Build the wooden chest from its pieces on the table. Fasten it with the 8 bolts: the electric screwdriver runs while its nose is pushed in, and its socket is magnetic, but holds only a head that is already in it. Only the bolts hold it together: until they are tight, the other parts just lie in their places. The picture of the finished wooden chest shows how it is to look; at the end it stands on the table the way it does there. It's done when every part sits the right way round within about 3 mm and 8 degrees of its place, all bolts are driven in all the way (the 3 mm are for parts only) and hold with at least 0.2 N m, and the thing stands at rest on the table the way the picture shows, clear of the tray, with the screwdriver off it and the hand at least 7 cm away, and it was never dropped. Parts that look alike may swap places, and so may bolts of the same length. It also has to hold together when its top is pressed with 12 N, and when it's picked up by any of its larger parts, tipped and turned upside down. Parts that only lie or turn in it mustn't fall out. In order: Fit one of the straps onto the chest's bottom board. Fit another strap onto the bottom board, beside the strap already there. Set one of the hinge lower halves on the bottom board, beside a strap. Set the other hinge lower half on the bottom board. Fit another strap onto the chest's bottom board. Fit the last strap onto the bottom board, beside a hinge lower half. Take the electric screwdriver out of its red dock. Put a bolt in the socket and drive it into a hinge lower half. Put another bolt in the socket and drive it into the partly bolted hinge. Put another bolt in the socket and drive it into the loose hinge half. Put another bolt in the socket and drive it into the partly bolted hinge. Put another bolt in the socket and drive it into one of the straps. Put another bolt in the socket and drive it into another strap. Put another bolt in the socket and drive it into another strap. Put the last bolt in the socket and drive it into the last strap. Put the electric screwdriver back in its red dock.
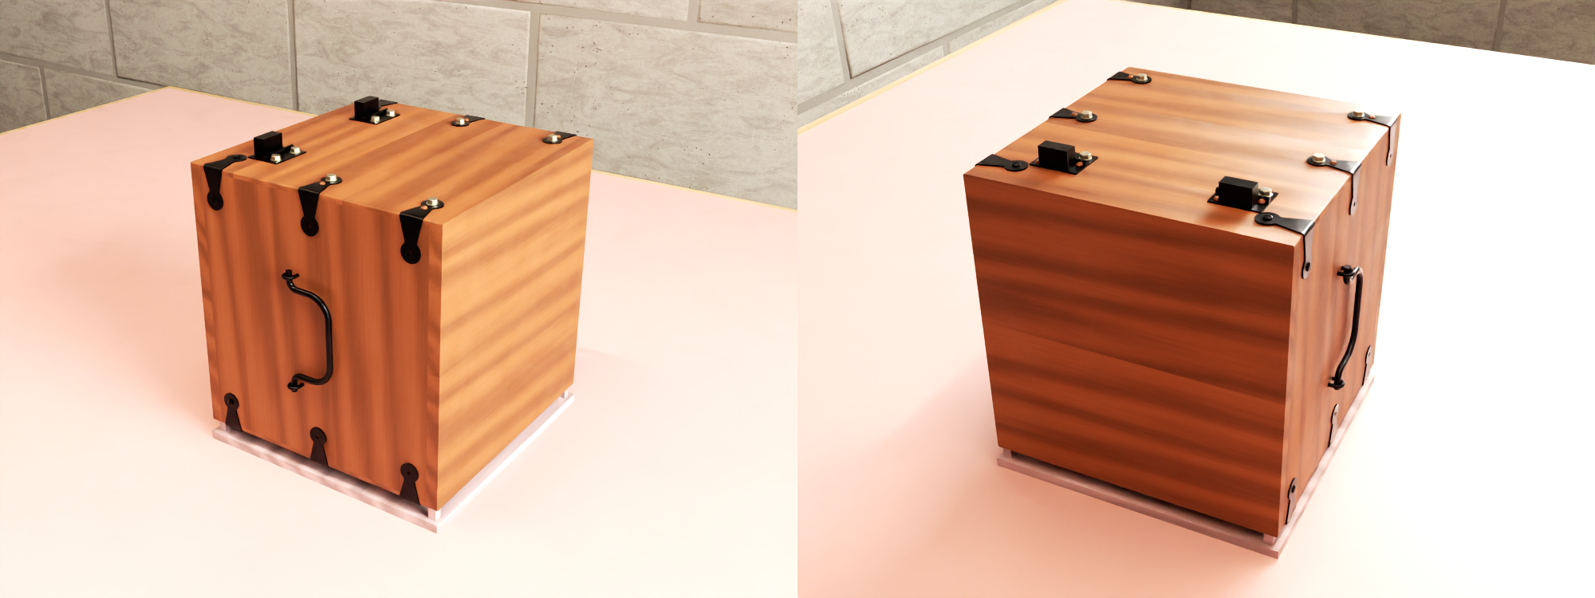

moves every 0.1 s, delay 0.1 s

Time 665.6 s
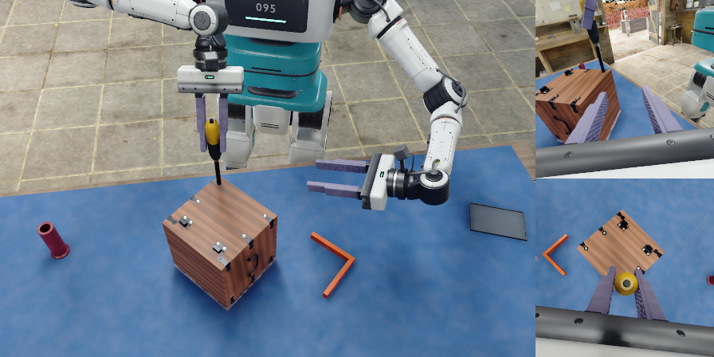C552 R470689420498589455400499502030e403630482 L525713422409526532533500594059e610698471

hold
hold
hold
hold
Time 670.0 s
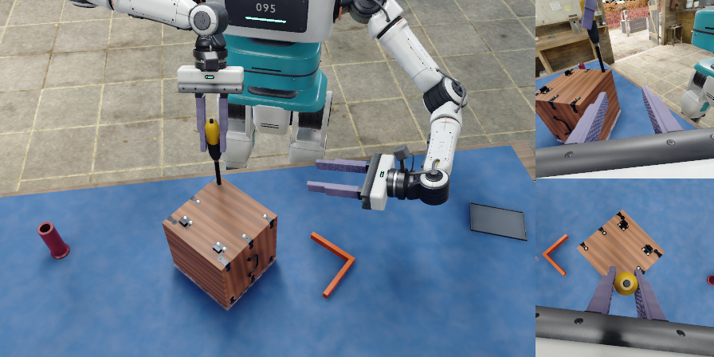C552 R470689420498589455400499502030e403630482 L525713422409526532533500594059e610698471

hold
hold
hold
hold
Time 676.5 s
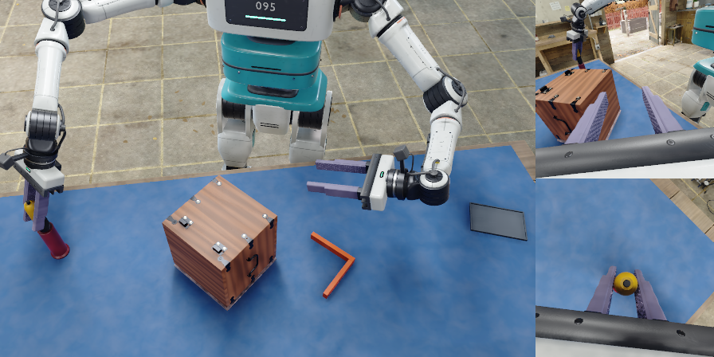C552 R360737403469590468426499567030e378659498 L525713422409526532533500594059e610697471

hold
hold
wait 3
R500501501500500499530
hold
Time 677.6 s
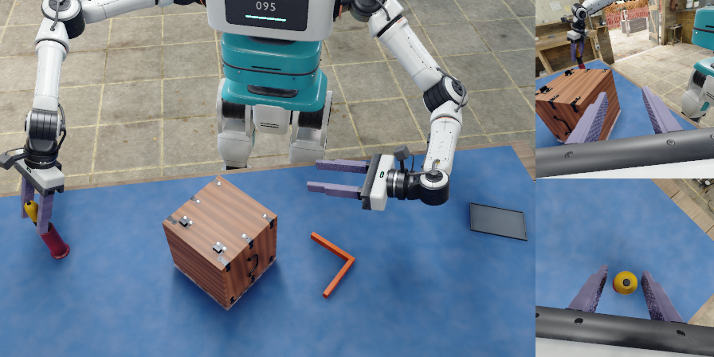C552 R360737403470590467426499567060e377660499 L525713422409526532533500594059e610697471

hold
hold
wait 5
R502496502
R504490504
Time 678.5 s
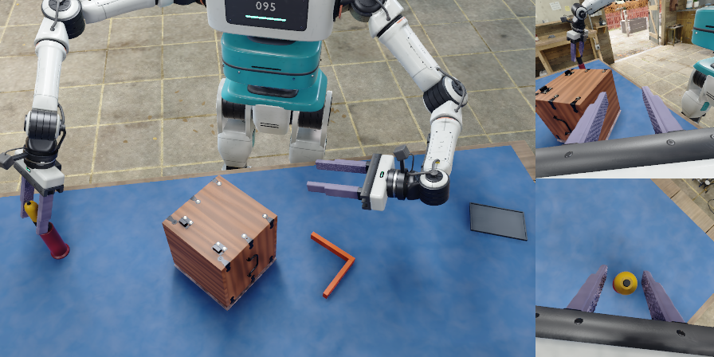C552 R360737403470590467426499567060e377660498 L525713422409526532533500594059e610697471

R507482507
R510475509
R511471510
R510472510
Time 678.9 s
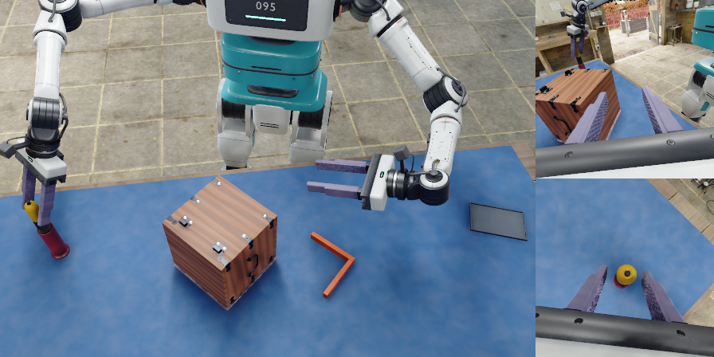C552 R363729406470589467426500567060e375656502 L525713422409526532533500594059e610697471

R508477509
R506482508
R503488505
R502494503
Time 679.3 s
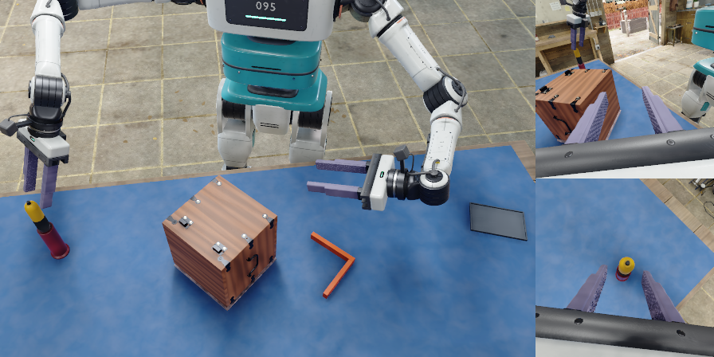C552 R367719410470589467426500567060e373653507 L525713422409526532533500594059e610697471

hold
hold
R500500500
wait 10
L502500499
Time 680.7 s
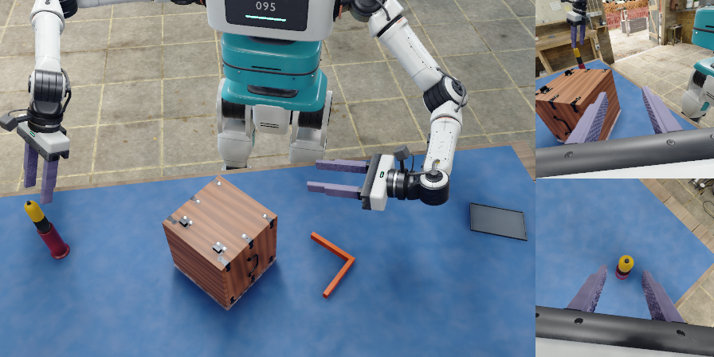C552 R368717411470590467426499567060e373652507 L525713422409526532533500594059e610697471

L508498497
L517495494
L528491491
L535490489
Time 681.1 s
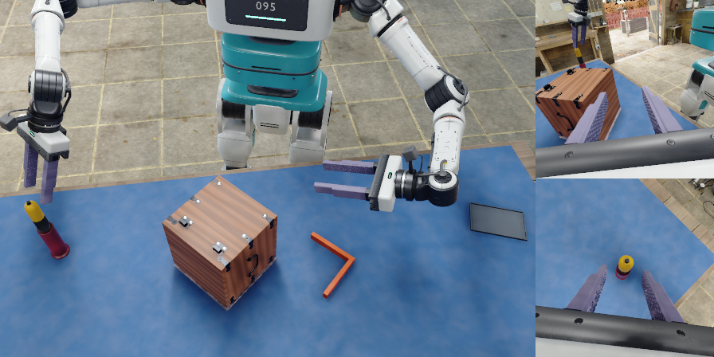C552 R368717411470590467426499567060e373652507 L530711420409526532533500594059e610696471

L533491488
L526492490
L517495494
L509498496
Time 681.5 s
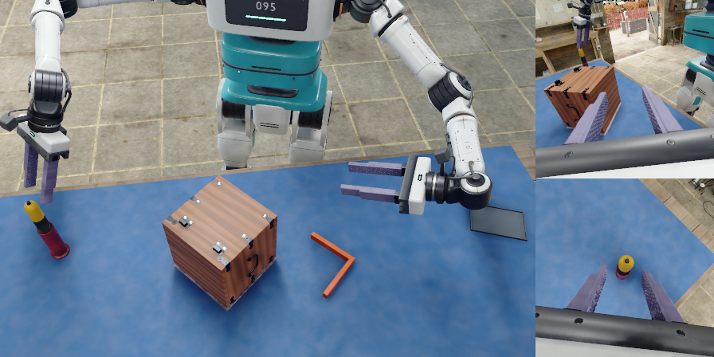C552 R368717411470590467426499567060e373652507 L544707415409526532533500594059e611692468

L503499498
hold
hold
hold
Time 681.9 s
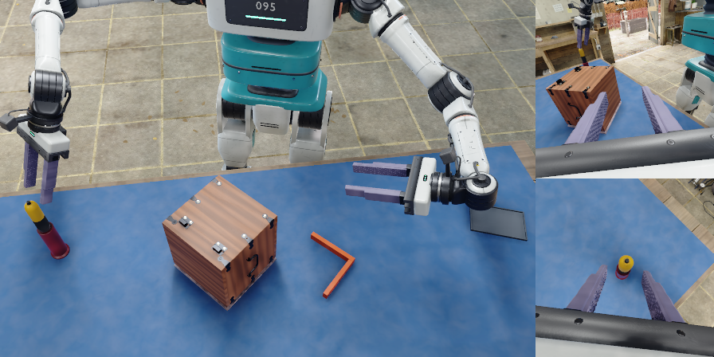C552 R368717411470590467426499567060e373652507 L545707415409526532533500594059e610691467

hold
hold
hold
hold
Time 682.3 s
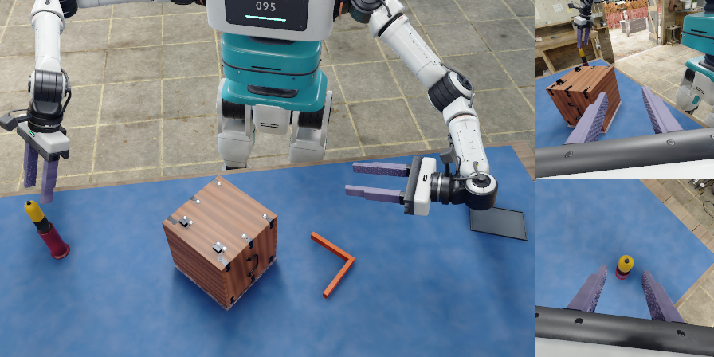C552 R368717411470590467426499567060e373652507 L545707415409526532533500594059e610691467

hold
hold
hold
hold
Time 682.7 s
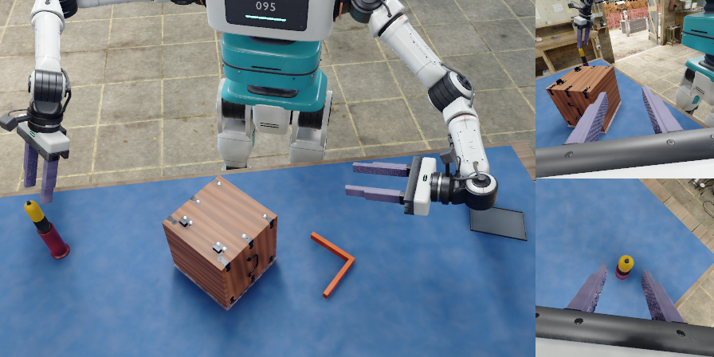C552 R368717411470590467426499567060e373652507 L545707415409526532533500594059e610691467

done
